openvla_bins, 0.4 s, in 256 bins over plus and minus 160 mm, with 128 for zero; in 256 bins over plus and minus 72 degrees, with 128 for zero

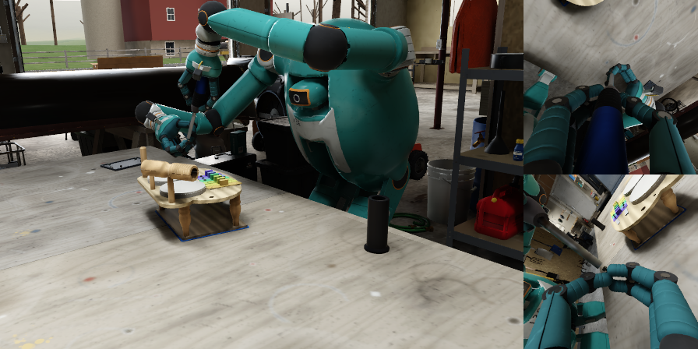R -199 -82 1308, 66 46 -60, -61 79 -6, 0, tips 0 -6 128, 12 4 130, -12 4 130. L -171 -189 1238, -25 77 59, -95 -31 0, 17, tips 0 18 145, 12 -18 146, -12 -15 147. Base. Camera 383, -3 -96 -26

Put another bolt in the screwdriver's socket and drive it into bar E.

128 128 128 128 128 128 0 128 128 128 128 128 128 128 128 128 126 131 130 136 108 113 4 128 128 128 128 128 128 128 128 128 128 128 128
